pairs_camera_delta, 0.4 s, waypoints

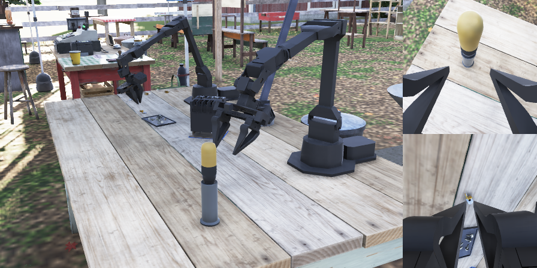R -292 -152 1967, 30 86 41, 66 -50 56, 11. L 61 32 1014, -37 93 -7, -69 -22 69, 62. Camera 525, -2 -95 -31

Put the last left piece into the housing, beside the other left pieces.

R: position x=-5 y=+14 z=+12 rotation rx=-17.3 ry=-18.4 rz=-6.1 grip=+1 | L: position x=+0 y=+0 z=+0
